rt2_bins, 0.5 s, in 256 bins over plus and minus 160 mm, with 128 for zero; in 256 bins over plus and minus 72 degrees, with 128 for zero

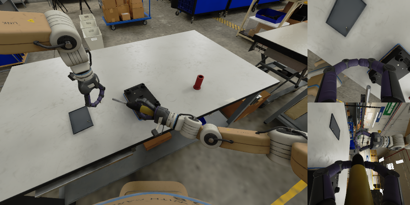R 422 80 158, 40 92 3, -1 -3 100, 23, tips 0 -22 130, 0 18 131. L 462 247 133, 0 1 -100, 95 -31 0, 0, tips 0 7 129, 0 -7 129. Base. Head 0 50. Camera 102 1 566, 64 0 -77, 0 -100 0

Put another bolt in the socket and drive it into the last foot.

0 128 128 128 128 128 128 239 128 128 128 128 128 128 134 103 141 128 128 123 255 128 128 128 128 128 128 128 128 128 128 128
